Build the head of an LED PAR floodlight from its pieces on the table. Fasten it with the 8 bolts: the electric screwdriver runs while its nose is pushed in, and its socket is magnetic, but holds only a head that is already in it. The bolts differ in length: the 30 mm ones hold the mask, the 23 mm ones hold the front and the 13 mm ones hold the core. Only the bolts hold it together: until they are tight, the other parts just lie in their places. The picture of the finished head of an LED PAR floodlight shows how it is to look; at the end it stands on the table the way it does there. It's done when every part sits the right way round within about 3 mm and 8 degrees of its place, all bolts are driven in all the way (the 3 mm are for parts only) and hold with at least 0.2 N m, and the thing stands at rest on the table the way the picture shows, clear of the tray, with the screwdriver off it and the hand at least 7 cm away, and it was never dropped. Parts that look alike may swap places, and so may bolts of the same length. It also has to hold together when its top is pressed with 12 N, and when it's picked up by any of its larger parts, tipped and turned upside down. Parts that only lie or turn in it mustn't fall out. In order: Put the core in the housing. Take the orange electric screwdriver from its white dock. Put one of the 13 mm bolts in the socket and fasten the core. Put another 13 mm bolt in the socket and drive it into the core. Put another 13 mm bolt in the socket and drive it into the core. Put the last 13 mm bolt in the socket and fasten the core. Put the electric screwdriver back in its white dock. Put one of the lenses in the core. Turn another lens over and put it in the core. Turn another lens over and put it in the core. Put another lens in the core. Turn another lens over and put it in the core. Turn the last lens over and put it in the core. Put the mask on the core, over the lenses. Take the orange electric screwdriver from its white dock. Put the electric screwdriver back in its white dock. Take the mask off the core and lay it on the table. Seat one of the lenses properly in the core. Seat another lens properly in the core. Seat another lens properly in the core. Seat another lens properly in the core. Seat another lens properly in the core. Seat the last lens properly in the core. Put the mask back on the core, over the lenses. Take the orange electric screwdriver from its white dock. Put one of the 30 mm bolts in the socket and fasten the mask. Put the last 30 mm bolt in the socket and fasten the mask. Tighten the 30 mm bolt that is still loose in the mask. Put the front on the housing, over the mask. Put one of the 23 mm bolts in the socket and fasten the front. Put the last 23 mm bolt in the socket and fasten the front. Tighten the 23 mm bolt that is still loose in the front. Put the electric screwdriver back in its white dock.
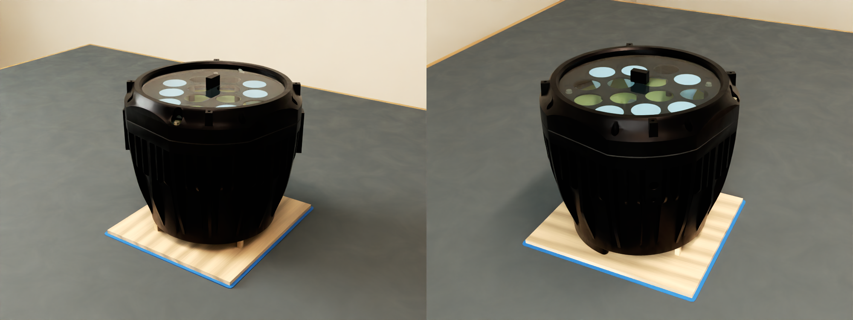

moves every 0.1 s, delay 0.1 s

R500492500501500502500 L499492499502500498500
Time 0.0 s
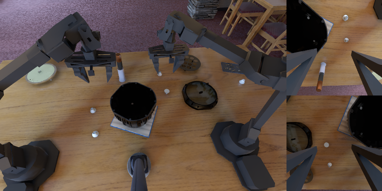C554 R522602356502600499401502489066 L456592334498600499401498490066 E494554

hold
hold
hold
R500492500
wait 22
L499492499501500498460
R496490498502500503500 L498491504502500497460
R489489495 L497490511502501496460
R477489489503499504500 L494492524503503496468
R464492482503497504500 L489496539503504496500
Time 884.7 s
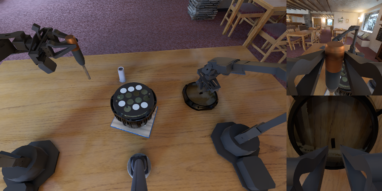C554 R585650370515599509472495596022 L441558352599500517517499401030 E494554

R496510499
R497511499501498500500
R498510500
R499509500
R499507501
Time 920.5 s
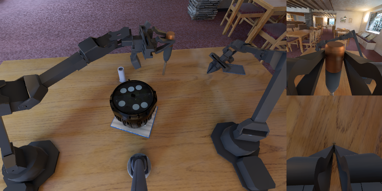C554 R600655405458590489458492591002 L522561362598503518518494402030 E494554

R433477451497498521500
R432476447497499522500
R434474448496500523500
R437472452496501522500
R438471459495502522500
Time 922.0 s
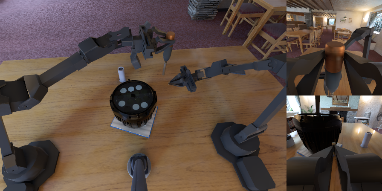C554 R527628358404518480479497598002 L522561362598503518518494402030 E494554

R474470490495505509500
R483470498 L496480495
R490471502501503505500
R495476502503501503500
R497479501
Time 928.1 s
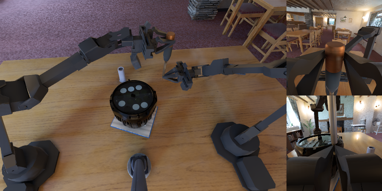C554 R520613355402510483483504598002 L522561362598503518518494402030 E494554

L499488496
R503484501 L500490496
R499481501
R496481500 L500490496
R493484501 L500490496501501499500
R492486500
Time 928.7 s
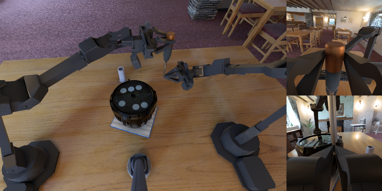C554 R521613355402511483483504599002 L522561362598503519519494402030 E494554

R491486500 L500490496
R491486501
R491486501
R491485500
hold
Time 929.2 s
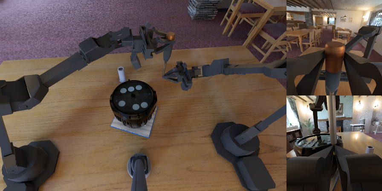C554 R520613355402511484484504599002 L522562362598504518518494402030 E494554

R493486499
R496488499
R499488498
R501486498
R502484498
hold
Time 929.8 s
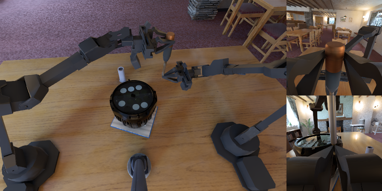C554 R520613355402511484484503599002 L522562362598504518518494402030 E494554

hold
hold
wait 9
R501483500502500504509
R500480501
R500478502
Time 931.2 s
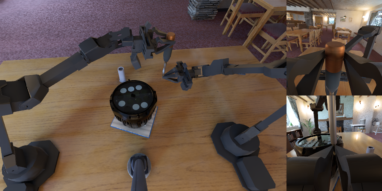C554 R520613355402511483483503599002 L523562362598504518518494402030 E494554

R500477503
R500476503
R499475503
R499474503
hold
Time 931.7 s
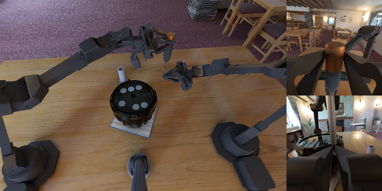C554 R520613355402511482483505598003 L523562362598504518518494402030 E494554

hold
R499476503505501505509
hold
hold
hold
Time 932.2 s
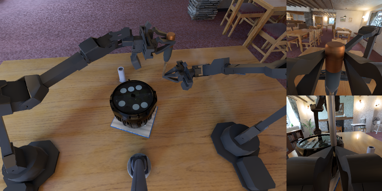C554 R520612355402511483483505598003 L523561362598504518518494402030 E494554

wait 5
R499478502 L499490497
R499475502 L500494498501500499500
R499472502505500506500 L501500499500500500500
R499468502505500507500 L503507501500500501500
R499465502505500508500 L503513502500500503500
R499462502506500509500 L504520503499501504500
R499459501506500510500 L504524503499501505500
R499459501 L504524503
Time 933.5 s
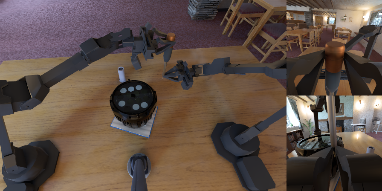C554 R520612355402511483483505598003 L523563362598505518518493402030 E494554

hold
hold
R498459502
hold
hold
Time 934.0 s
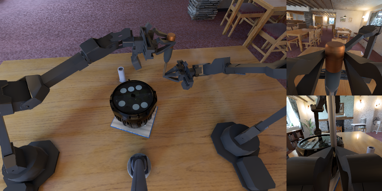C554 R520612355402511482483505598003 L523562362598504518518493402030 E494554

R499493501501500502500 L495482497502500497500
hold
hold
hold
L496484496
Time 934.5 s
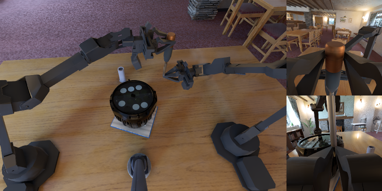C554 R520612355402512482483505598003 L523562362598504518518493402030 E494554

hold
hold
hold
hold
hold
hold
R499490501
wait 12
R499490501501500502514
R499490501501500502505
L496482497
L497479497
R499492501 L497477497502500496500
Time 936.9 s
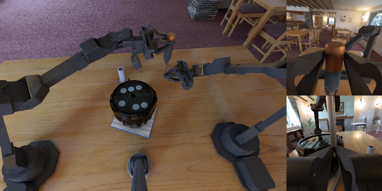C554 R520612355402512482483505598007 L523562362598504518518493402030 E494554

R500494502502501503500 L497476497
R500497503
R501500503 L496475497
R504501502
R510499501501500502500 L496474496
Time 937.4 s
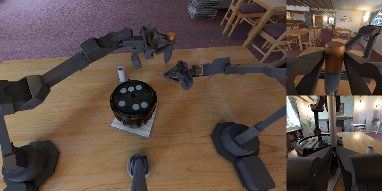C554 R520612355402511483483504598007 L523562362598505518518493402030 E494554

R516497502
R522496505 L494472497
R524493505501501501500
R524490504
R522488503 L492472494502500496500
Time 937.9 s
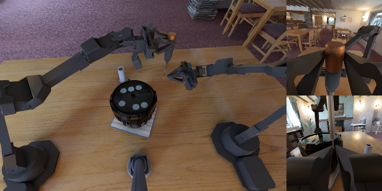C554 R526614356402511482483505598005 L524562362598504517518493402030 E494554

R518489503 L486467488503502496500
R513490502 L482463478504506496500
R508491501 L478461468504509495500
L474456457504513494500
L469455446504517494500
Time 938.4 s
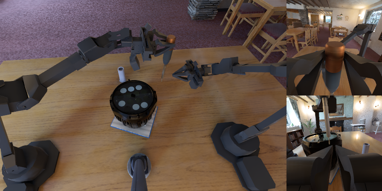C554 R532613357402511482483505598005 L521561355599506509509494401030 E494554

L467458441504520493500
L467461443504519492500
L471468452504515492500
L478476464503510493500
L485482474502507494500
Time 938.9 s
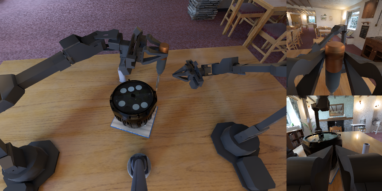C554 R532613357402511482483505598005 L514558337599503486486497401030 E494554

L489484482
L492483486
L493479489502500494500
L493476490
hold
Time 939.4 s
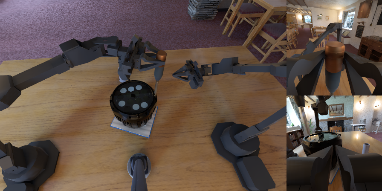C554 R532613357402511482483505598005 L513561335599502483483496401030 E494554

hold
hold
hold
hold
hold
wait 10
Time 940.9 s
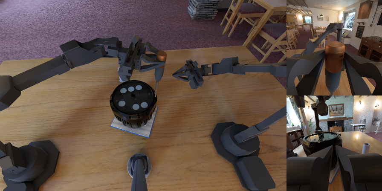C554 R532613357402511482483505598005 L513562335599502483483496401030 E494554

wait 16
L492472491
hold
hold
L493474491
L493478491
L494482490
L495485490
L495485491
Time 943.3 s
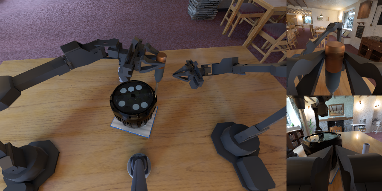C554 R532613357402511482483505598005 L513564335599502483483497401030 E494554

L495485491
L495484492
L495482492
hold
hold
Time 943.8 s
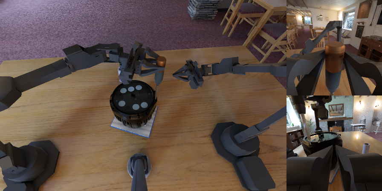C554 R532613357402511482483505598005 L514566335599502483483497401030 E494554

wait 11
L497478493
L499480494502501496500
L500481494
L501483495
L501485497501501497500
L499486500501500497500
L497485502
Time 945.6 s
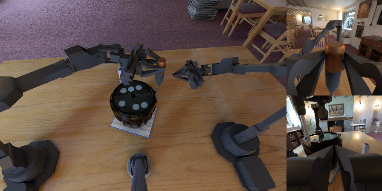C554 R532613357402511482483505598005 L514567335599502483483496402030 E494554

L496484503501499497500
L496484501
L497483498501500497500
L498483495
L499483494
L498483496
L497483499
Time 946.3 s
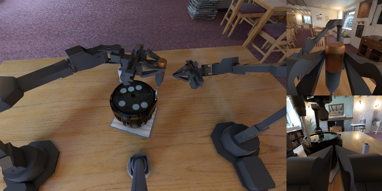C554 R532613357402511482483505598005 L514568335598502483483496402030 E494554

L496484501501499497500
L496484503
L497484502
L498484498501500497500
L499484496
L499484494501501496500
L499484496
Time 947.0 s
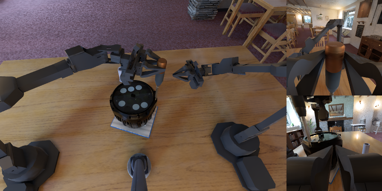C554 R532613357402511482483505598005 L514568335599503483483496401030 E494554

L498485499500500497500
L497487502
hold
L497486503
hold
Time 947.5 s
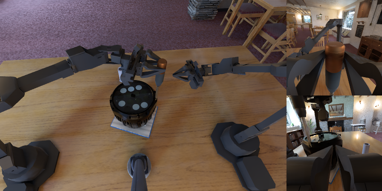C554 R532613357402511482483505598005 L515569335598503483483496402030 E494554

hold
hold
hold
hold
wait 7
L496482501
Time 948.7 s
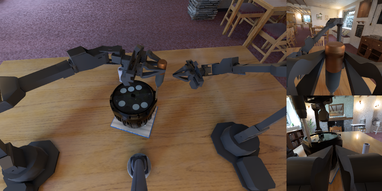C554 R532613357402511482483505598005 L515569336598503483483495402030 E494554

L496483501
L497484502501499497500
L498486502
L498487503
L498487502
L497486502501499497500
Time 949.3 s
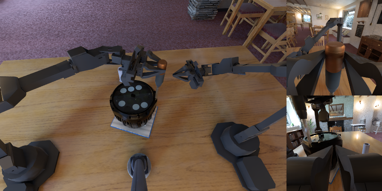C554 R532613357402511482483505598005 L515570336598503483483495402030 E494554

hold
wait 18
L497482502
L496480502502499496500
L496480503
hold
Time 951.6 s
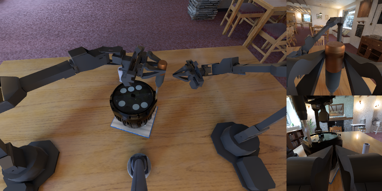C554 R532613357402511482483505598005 L515570336598504483483495402030 E494554

L496479502
L495477499
L494475496503500495500
L493474493
L493474492
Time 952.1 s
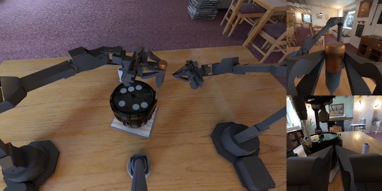C554 R532613357402511482483505598005 L515570336598504483483495402030 E494554

L493474491
hold
hold
L493471491502501495500
hold
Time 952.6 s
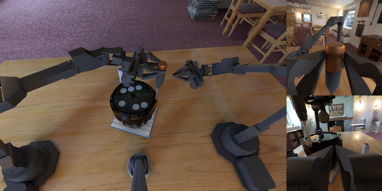C554 R532613357402511482483505598005 L515571336598504483483495402030 E494554

hold
L493471492
hold
hold
hold
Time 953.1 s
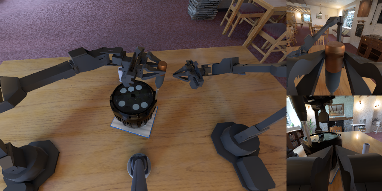C554 R532613357402511482483505598005 L515571336598504482483495402030 E494554

hold
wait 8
L493472493
L495476497502500495500
L496479502502499496500
L496480504
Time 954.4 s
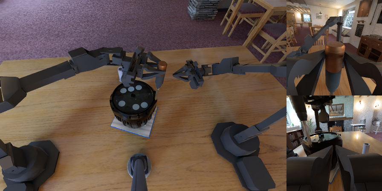C554 R532613357402511482483505598005 L515571336598504482483495402030 E494554

L497481504
L498484501
L500486497501500497500
L500486495
L500486495501501497500
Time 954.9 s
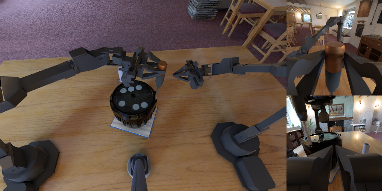C554 R532613357402511482483505598005 L515571336598504483483495402030 E494554

L499486498501500497500
L497486502
L496485504501499497500
hold
L497484501
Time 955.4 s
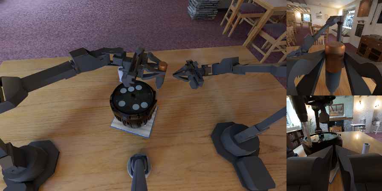C554 R532613357402511482483505598005 L515572336598504482483495402030 E494554

L499484497501500497500
L500484496
L500485495
L498485498
L497485501
L496485503501499497500
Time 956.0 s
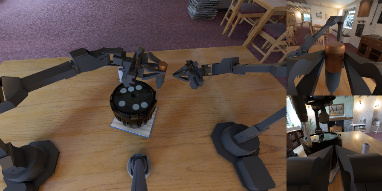C554 R532613357402511482483505598005 L515572336598504482483494402030 E494554

L496485504
L497485501
L499485498501500497500
L499486497
L500487496
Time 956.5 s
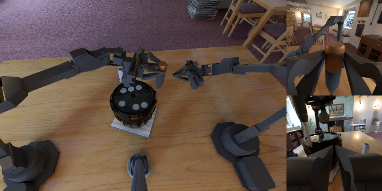C554 R532613357402511482483505598005 L515572336598504483483494402030 E494554

L501494497501500499500
L501501498501500500500
L502509500501500502500
L503516501501500503500
L503523502500500504500
L503528503500500505500
L503527503
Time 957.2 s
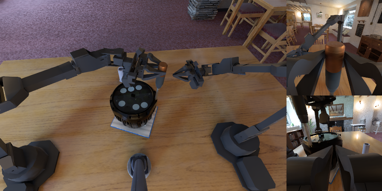C554 R532613357402511482483505598005 L516574336598505483483495402030 E494554

L502525503
hold
L503524502
hold
L501524507
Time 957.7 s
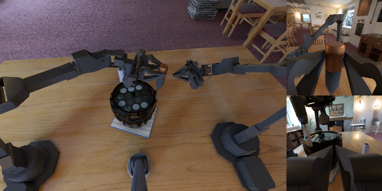C554 R532613357402511482483505598005 L516573336598504482482496402030 E494554

hold
L502524505
hold
L502523504500500505500
hold
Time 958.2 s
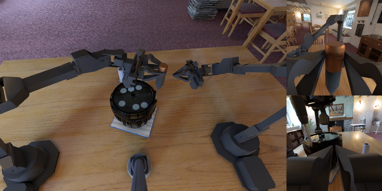C554 R532613357402511482483505598005 L516573336598504483483494402030 E494554

hold
hold
L502522503
L502521503
L502519503
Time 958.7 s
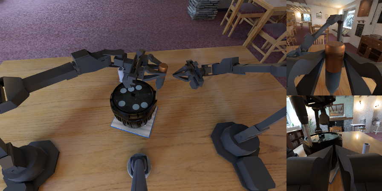C554 R532613357402511482483505598005 L516574336598504483483494402030 E494554

L500510502501500503500
L498500501501500501500
L497489499502500499500
L496480498502500497500
L496479498
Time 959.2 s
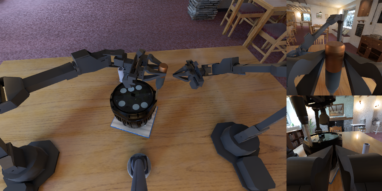C554 R532613357402511482483505598005 L516573336598504483483494402030 E494554

L496481498502500497500
hold
hold
hold
hold
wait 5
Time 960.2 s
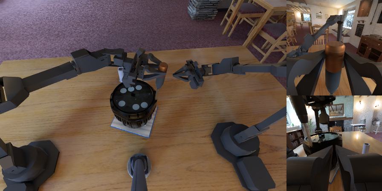C554 R532613357402511482483505598005 L516573336598504482483494402030 E494554

hold
hold
hold
hold
hold
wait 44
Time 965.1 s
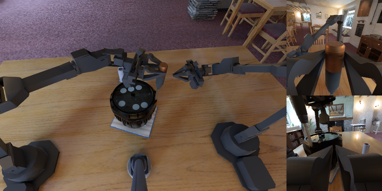C554 R532613357402511482483505598005 L516573336598504482483495402030 E494554

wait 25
R502492501502500501504 L496481498
R506492501506500501500 L495476496502500496500
R513493501511498501500 L494470494503500495500
R525494501520496500500 L494467493
R536496501528494499500 L494465492503501494500
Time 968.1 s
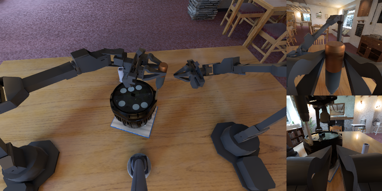C554 R535613357403513481481497598009 L516573336598504482483495402030 E494554

R544499503536491498500 L494462491
R548502507542489496500 L493459490
R548507515544486494500 L493454491
R545510523544485493500 L493451492
R540511529541484492500 L495455500503499495500
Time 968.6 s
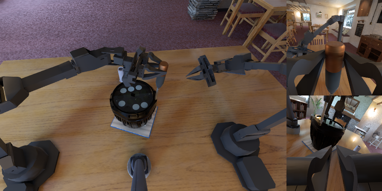C554 R551616359407528478467455583009 L516571336598505482482494402030 E494554

R535513533538484491500 L498460510502496496500
R535512539538483490500 L501461522502492497500
R537512544539481489500 L505463535502487497500
R543513549540480488500 L506463548502481496500
R547512551540478487500 L505460556502477495500
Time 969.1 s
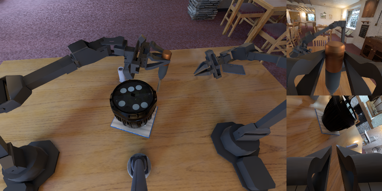C554 R567624374419554477441426533009 L519563344600505492493494400030 E494554

R553511553539477485500 L502459555503477493500
R557510553537476484500 L500462547503480492500
R560508552535475483500 L500472531503485493500
R562507550533475482500 L501482515
R564504548530474482500 L501489504502495496500
